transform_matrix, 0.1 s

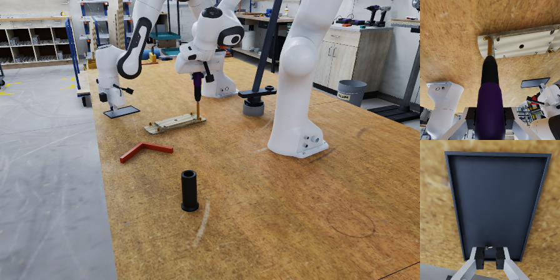R 617 -241 28, 0 0 -100, -33 94 0, 15. L 284 16 209, 4 -48 -88, 100 9 0, 34. Camera 692 1173 509, -33 -84 -44, -93 37 0
right matrix: -0.943 -0.334 0.001 0.617 -0.334 0.943 -0.004 -0.241 0.000 -0.004 -1.000 0.028; gripper: 0.015
left matrix: -0.075 0.996 0.042 0.284 0.874 0.086 -0.478 0.016 -0.480 0.001 -0.877 0.209; gripper: 0.034

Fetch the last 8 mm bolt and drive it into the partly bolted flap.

right matrix: -0.805 -0.594 0.002 0.618 -0.594 0.805 -0.003 -0.238 0.000 -0.004 -1.000 0.031; gripper: 0.009
left matrix: -0.075 0.996 0.042 0.284 0.874 0.086 -0.478 0.016 -0.480 0.001 -0.877 0.210; gripper: 0.000
